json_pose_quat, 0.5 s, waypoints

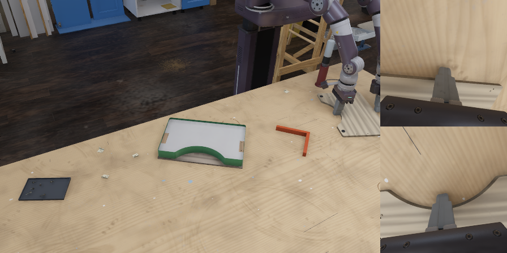R 536 -83 12, -1 -2 -100, -93 36 1, 0. L 607 84 18, 21 -5 -98, 91 -35 21, 0. Base. Camera 1328 -1199 899, -70 36 -62, 46 89 -1
{"right": {"position": [0.536, -0.083, 0.012], "rotation": [0.011, 0.565, -0.825, 0.004], "gripper": 0.000}, "left": {"position": [0.607, 0.084, 0.018], "rotation": [0.081, 0.819, 0.563, 0.070], "gripper": 0.000}, "base": [0.000, 0.000, 0.000]}

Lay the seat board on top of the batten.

{"right": {"position": [0.530, -0.088, 0.015], "rotation": [0.002, 0.629, -0.777, 0.001]}, "left": {"position": [0.565, 0.074, 0.015], "rotation": [0.017, 0.777, 0.629, 0.011]}}
